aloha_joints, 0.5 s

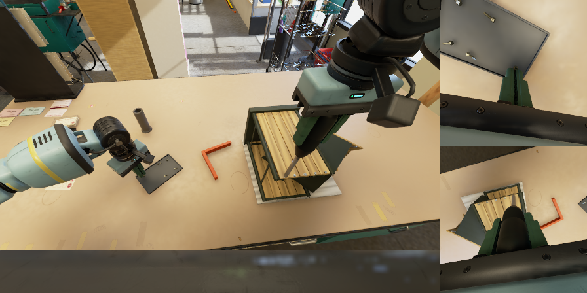R joints 134 44 -85 122 111 -98 74, 384 -167 335, 2 0 -100, -11 99 0, 36. L joints 80 51 -71 101 -113 85 -75, 478 284 30, 0 0 -100, -84 55 1, 2. Torso joints 427. Base. Head 0 52. Camera 178 0 569, 62 0 -79, 0 -100 0
[1.390, 0.883, -1.248, 1.767, -1.968, 1.489, -1.313, 0.02, 2.334, 0.770, -1.481, 2.134, 1.937, -1.704, 1.289, 0.33, 0.427, 0.000, 0.000, 0.000, -0.001, 0.908]

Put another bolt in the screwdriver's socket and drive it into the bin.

[1.360, 0.860, -1.081, 1.773, -1.702, 1.371, -1.236, 0.00, 2.321, 0.767, -1.488, 2.130, 1.930, -1.698, 1.286, 0.24, 0.427, 0.000, 0.000, 0.000, -0.001, 0.908]
